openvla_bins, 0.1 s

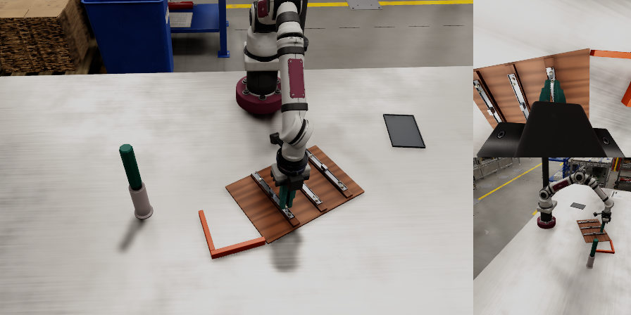R 122 114 987, 0 69 72, -96 20 -18, 6. Camera 1591, 0 -70 -72

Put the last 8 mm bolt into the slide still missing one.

128 129 129 128 128 128 1
